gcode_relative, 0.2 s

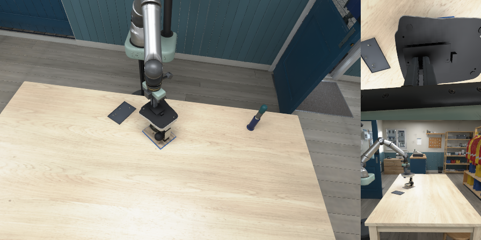R 583 154 991, 0 0 -100, 66 75 0, 7. Base. Camera 1221 251 1788, -57 4 -82, -7 99 9

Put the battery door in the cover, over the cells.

G91 G1 X1.1 Y0.5 Z-1.8 A0.0 B0.0 C0.0 S0.4
